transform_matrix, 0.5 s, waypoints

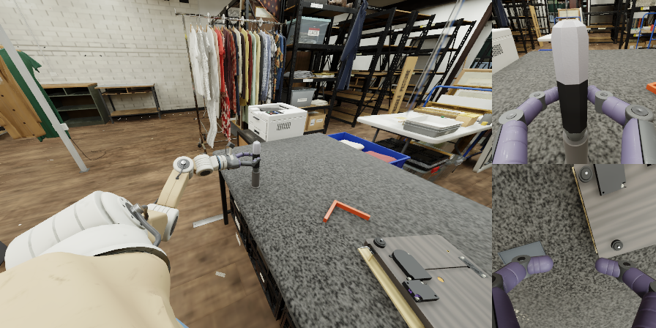R 462 -299 991, 0 3 -100, 86 51 1, 44, tips 0 -30 130, 0 30 130. L 557 522 926, 96 -24 -11, -25 -97 0, 25, tips 0 20 145, 0 -21 146. Base. Head 48 31. Camera 94 69 1284, 57 64 -52, 74 -67 0
right matrix: -0.512 0.859 0.000 0.462 0.859 0.512 0.027 -0.299 0.023 0.014 -1.000 0.991; gripper: 0.044; thumb: 0.000 -0.030 0.130; index: 0.000 0.030 0.130
left matrix: 0.102 -0.246 0.964 0.557 -0.026 -0.969 -0.245 0.522 0.994 0.000 -0.106 0.926; gripper: 0.025; thumb: 0.000 0.020 0.145; index: 0.000 -0.021 0.146
base: 0.000 0.000 0.000
head: 0.838 0.542

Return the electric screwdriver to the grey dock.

right matrix: -0.514 0.858 -0.003 0.462 0.857 0.514 0.028 -0.299 0.025 0.012 -1.000 0.991
left matrix: 0.102 -0.254 0.962 0.556 -0.027 -0.967 -0.252 0.521 0.994 -0.001 -0.105 0.925; gripper: 0.011; thumb: 0.000 -0.009 0.131; index: 0.000 0.022 0.119
head: 0.836 0.542
